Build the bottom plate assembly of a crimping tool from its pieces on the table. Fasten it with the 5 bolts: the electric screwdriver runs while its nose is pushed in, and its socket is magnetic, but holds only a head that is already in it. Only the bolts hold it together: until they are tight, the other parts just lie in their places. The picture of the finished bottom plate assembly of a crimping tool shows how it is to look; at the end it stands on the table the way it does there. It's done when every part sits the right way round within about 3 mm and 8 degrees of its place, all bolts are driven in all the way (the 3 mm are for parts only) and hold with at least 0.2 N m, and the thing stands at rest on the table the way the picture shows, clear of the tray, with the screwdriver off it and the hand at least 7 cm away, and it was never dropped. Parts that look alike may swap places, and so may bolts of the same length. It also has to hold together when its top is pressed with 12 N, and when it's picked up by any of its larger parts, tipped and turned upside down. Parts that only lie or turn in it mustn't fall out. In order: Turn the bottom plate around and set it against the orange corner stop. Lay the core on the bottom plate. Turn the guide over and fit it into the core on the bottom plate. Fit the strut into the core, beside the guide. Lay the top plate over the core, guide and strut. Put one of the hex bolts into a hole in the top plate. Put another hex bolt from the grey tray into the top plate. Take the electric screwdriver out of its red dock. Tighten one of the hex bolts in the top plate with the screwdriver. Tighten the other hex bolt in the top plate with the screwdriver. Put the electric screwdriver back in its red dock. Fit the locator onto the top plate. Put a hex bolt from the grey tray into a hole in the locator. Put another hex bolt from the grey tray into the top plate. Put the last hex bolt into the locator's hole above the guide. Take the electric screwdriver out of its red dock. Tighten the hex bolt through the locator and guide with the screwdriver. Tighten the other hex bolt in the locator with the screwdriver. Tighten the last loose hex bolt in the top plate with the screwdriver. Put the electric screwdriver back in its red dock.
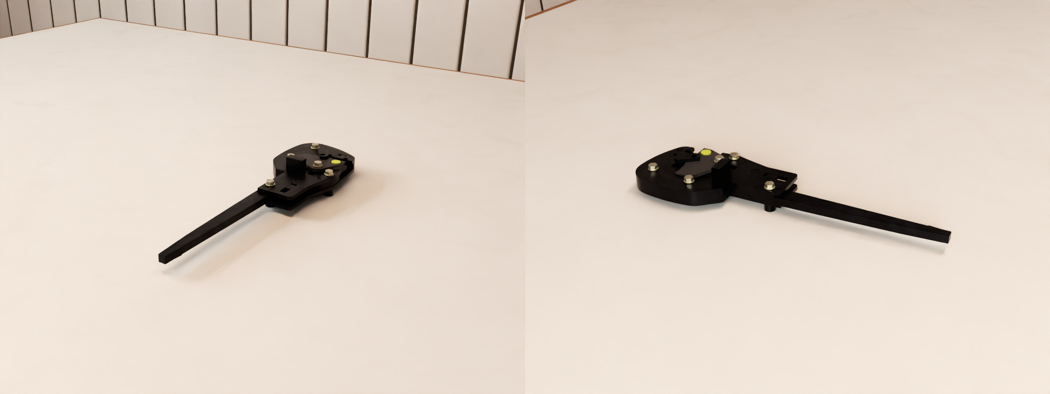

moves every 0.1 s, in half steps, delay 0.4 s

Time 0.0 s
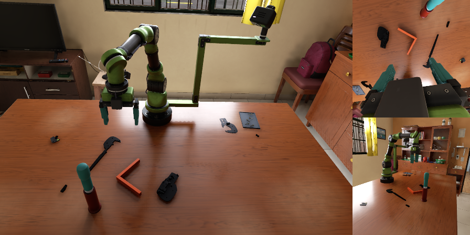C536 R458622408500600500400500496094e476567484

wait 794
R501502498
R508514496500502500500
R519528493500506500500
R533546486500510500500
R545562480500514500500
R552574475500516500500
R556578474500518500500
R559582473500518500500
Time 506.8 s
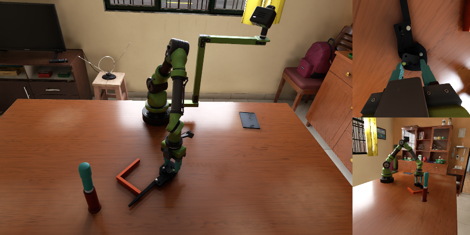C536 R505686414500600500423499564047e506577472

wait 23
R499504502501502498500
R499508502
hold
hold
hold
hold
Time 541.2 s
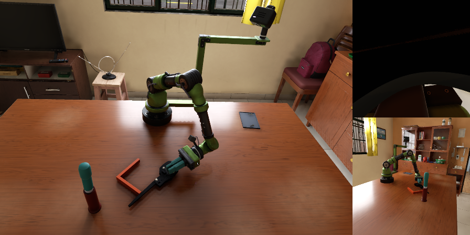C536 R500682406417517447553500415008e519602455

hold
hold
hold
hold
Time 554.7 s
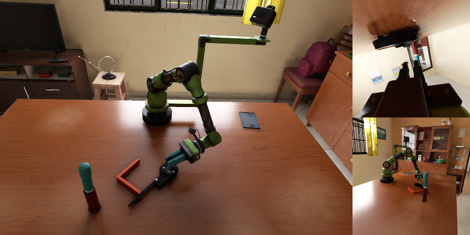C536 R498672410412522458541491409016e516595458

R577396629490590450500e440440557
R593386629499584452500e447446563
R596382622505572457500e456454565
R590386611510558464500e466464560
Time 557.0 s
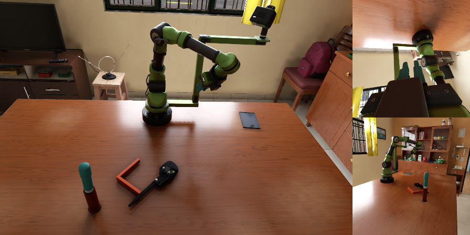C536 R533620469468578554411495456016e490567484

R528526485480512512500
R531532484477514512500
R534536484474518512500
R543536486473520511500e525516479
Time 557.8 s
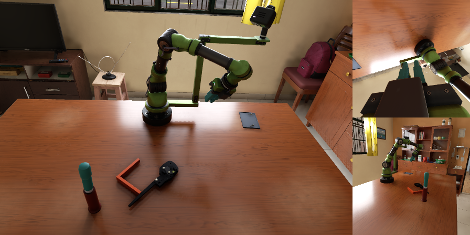C536 R545632463462585537408467479016e498572477

R568550502469530500500e539524488
R572552508469530497500
R575552513470532496500
R577552520472534493500
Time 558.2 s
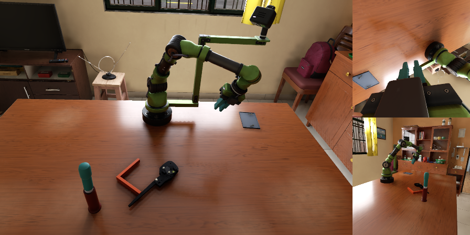C536 R556640461462589526408460501016e504576474

R576554524475534492500
R577554530478534489500e544530500
R576552534479536488500
R574550539483536486500
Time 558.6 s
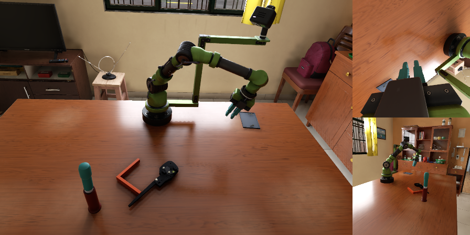C536 R573653464469594512412466534016e517582473

R571550543486534486500
R565548547487534487500
R561544548490532487500
R556542549492530485500
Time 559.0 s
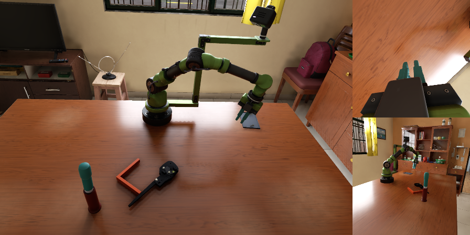C536 R590664471478597504422480560016e527589474

R551540548493528486500
R544536547496526489500
R538532545498524490500e524522512
R534526541498520490500
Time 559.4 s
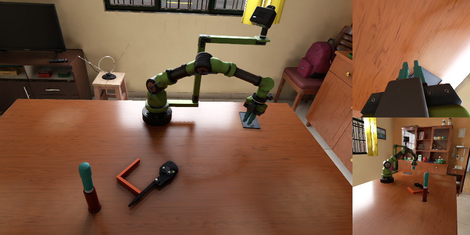C536 R603674481488599501437492578016e535594478

R527524536499518492500
R523520529501514493500
R518516523499510494500
R513510516501508496500
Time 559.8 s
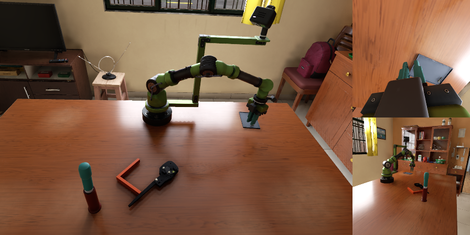C536 R611681490494600500450497587016e540598481

R507506511500506497500
hold
hold
hold
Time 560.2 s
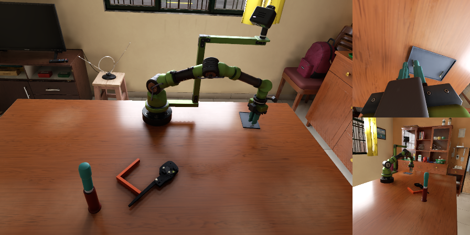C536 R615685496499600500460500592016e544601484

hold
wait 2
R500500500500500500520
hold
hold
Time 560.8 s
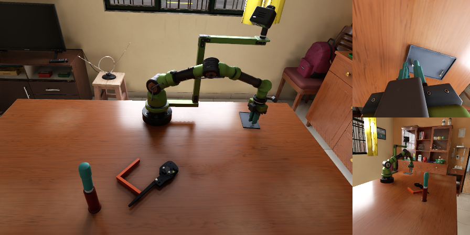C536 R616685497500600499461500592016e544601484

hold
hold
hold
hold
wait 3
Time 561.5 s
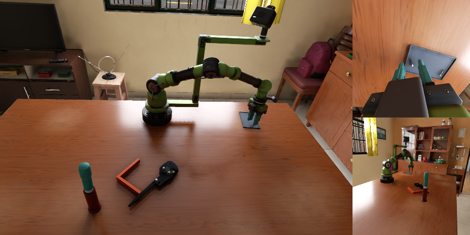C536 R616685497500600499461500592036e544601484

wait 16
R506504502500500500491
R513510506e511522493
R521518509500500500479
R525524511e521542497
R522526511
R510522506e511528493
R503514503501500498500
hold
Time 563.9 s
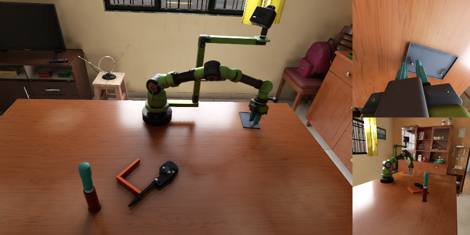C536 R619688498500600499461500592015e547608484

R500502500
hold
hold
hold
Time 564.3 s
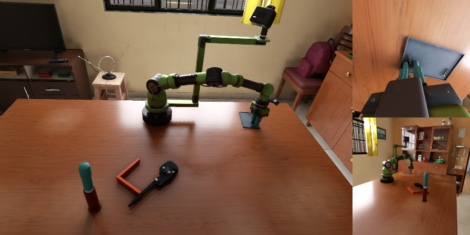C536 R621692500500600500461500592015e549612483

hold
R500502500
R500504500e501508496
R500506500
R501506498e501512493
R500504500
R500500500
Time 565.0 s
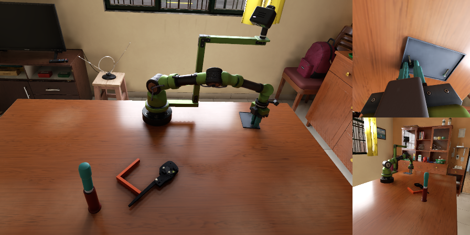C536 R621693500500600500461500592015e549612483

hold
hold
hold
hold
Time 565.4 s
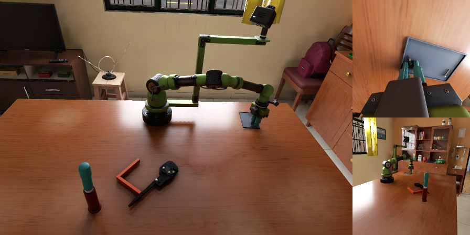C536 R621693500500600500461500592015e549613482

hold
hold
hold
hold
hold
R500498500500500500485
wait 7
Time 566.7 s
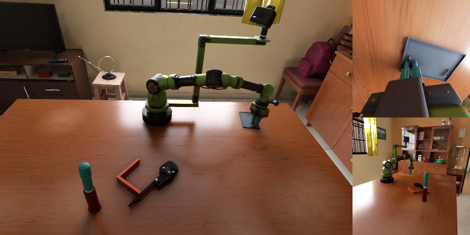C536 R621693500500600500461500592009e549613482

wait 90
R500494500
R500482500
R500474500
R500476500
R500482500
hold
hold
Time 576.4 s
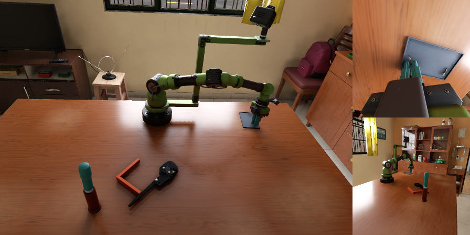C536 R621690500500600500461500592008e548612482

hold
R500500500
hold
hold
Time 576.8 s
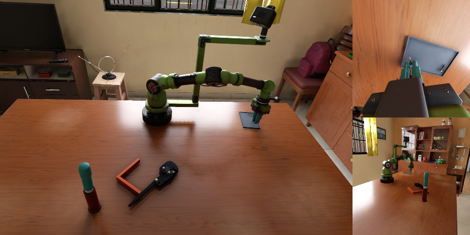C536 R621687500500600500461500592008e548610482

hold
R500500497
R495498491500496503500
R491494480501492506500
R487490471501488506500
R482488462501482508500
R477484452499478510500
R472482443500474513500
R466478435498472514500
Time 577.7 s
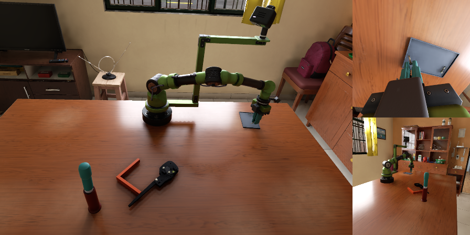C536 R620687497498600500458499591008e547610482

R459476427499468517500
R453474422497462519500
R444472414495458519500
R433468405492454522500
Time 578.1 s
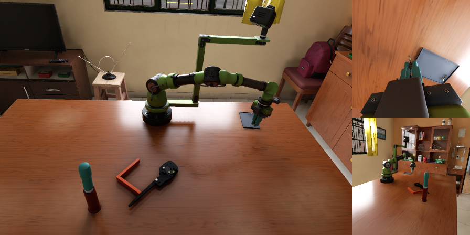C536 R615683488491600500444495583008e545608479

R418464392489450525500
R402458384485446527500
R395456389484446526500e433440480
R402460402485452521500
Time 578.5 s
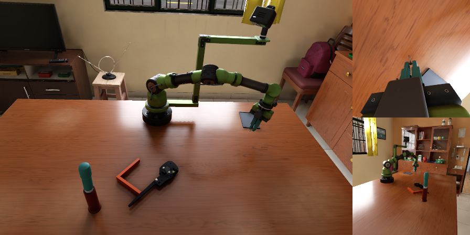C536 R604677468478597492423488562008e539603475

R414466423483462517500
R422472437484470513500
R433476449488476511500e445462501
R442478460489480509500
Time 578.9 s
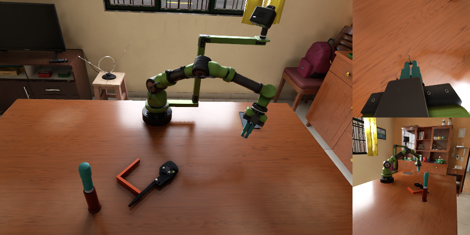C536 R585669447469591474409478534008e530593472

R453482469492484506500
R465488479493490505500
R479494488495494503500
R490496494
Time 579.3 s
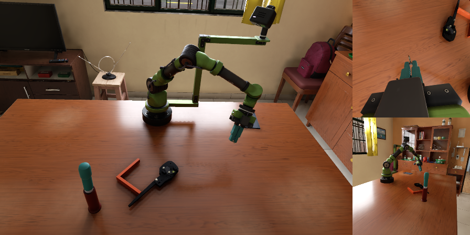C536 R567662431468584456405471513008e514582472

hold
R500500500
hold
hold
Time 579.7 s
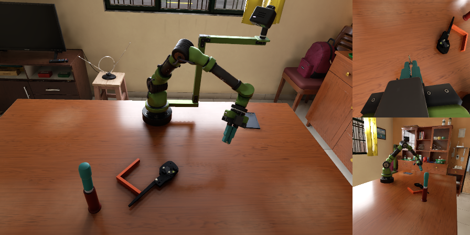C536 R560660427469580449406468507008e510579473

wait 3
R500502500503498500500
R496506499503496500500
R491510498504492501500
R487516497507486501500
R484522497512480502500
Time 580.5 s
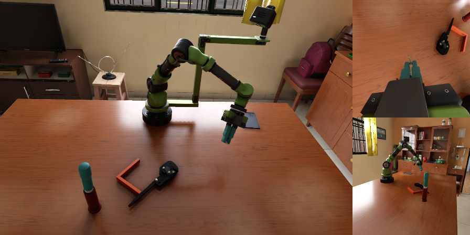C536 R560660427469580449406468507008e510579473

R477526496516476503500
R471532497520470504500
R469534497523464506500e469492497
R467532499526462509500
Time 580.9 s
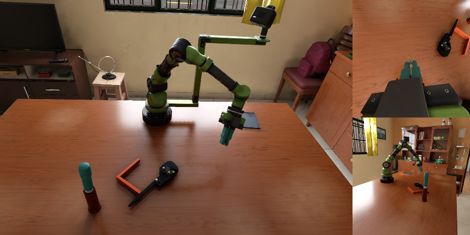C536 R557663426473583451406467495008e507578472

R467526499527462512500e480496496
R469524500525464513500
R469522500526464516500e491502492
R469520500526462519500
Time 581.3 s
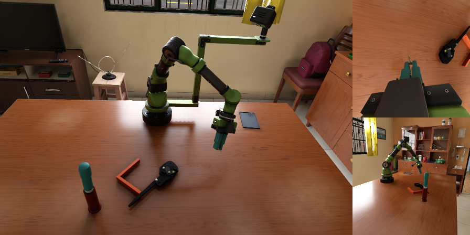C536 R552669426480589459411466470008e502577471

R469516500525460521500e504506493
R466516500524458525500
R464514499524456530500e518508494
R463514498525452536500e528510497
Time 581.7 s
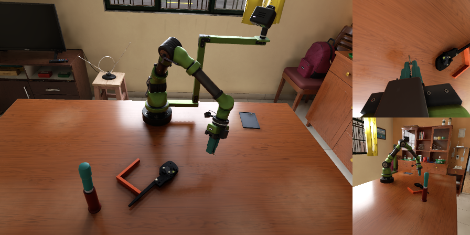C536 R545674426480594471427466441008e498577469

R459512497524448540500e536510501
R453510494521442549500e545512506
R447506492518434559500e554512514
R444502489511430564500e559510523
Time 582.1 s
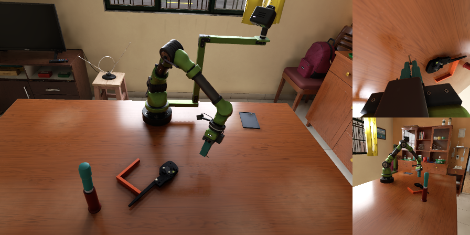C536 R537678426469593480457468416008e499578468

R445498488503432565500e558508530
R448494488496438561500e554508535
R449492486489444556500
R453490487486452548500e544510532
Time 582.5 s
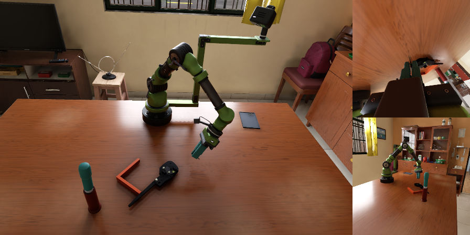C536 R527680424444579474510475404008e509581469

R458488491485460540500
R461488494486468533500e535512524
R463488495485474527500
R469488497488480521500
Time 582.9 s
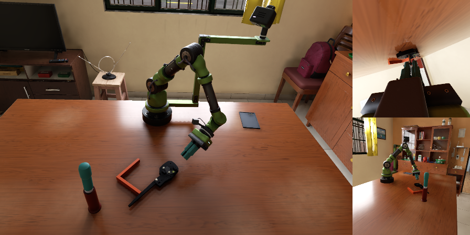C536 R515678421434549443559488420008e520582475

R472488500489484517500e519512511
R474490499491488514500
R480492499494492510500
R487494500
